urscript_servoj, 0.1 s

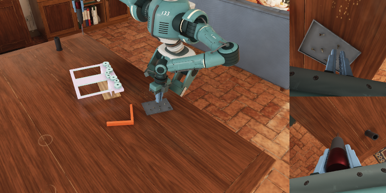R joints 142 80 -117 93 -80 115 -47, 371 -489 1074, 0 0 -100, 87 -50 0, 38. L joints 97 68 -118 123 -100 71 -35, 358 285 798, 0 -1 -100, -100 0 0, 9. Torso joints 325. Base. Camera 1015 897 1554, -52 -57 -64, -75 66 2
servoj([2.4850, 1.3881, -2.0341, 1.6153, -1.3921, 2.0062, -0.8208]) # right
rq_move(168) # right
servoj([1.6904, 1.1891, -2.0517, 2.1466, -1.7366, 1.2332, -0.6023]) # left
rq_move(234) # left
set_torso([0.325])
set_base([0.000, 0.000, 0.0000])

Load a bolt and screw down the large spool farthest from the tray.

servoj([2.4862, 1.3856, -2.0326, 1.6128, -1.3895, 2.0092, -0.8194]) # right
rq_move(191) # right
servoj([1.6803, 1.1853, -2.0551, 2.1413, -1.7448, 1.2235, -0.6011]) # left
rq_move(233) # left
